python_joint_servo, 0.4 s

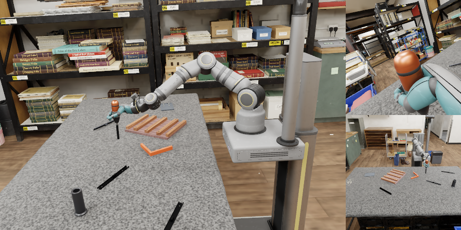R joints 37 53 49 90 20 -28 21, 719 19 259, 72 58 -38, 63 -78 2, 0, tips 13 31 101, 17 38 104, 3 35 101. Torso joints 557. Base. Camera 394 1275 743, 2 -93 -36, -100 0 -6
arm.servo_j([0.641, 0.919, 0.862, 1.577, 0.355, -0.490, 0.360])
arm.gripper.move(0.000)
arm.move_thumb(0.013, 0.031, 0.101)
arm.move_index(0.017, 0.038, 0.104)
arm.move_middle(0.003, 0.035, 0.101)
torso.move(0.557)
base.move(0.000, 0.000, 0.000)

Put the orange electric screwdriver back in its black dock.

arm.servo_j([0.640, 0.915, 0.859, 1.578, 0.361, -0.487, 0.357])
arm.move_thumb(0.017, 0.045, 0.096)
arm.move_index(0.015, 0.019, 0.093)
arm.move_middle(0.004, 0.034, 0.100)
base.move(0.012, 0.118, 0.003)
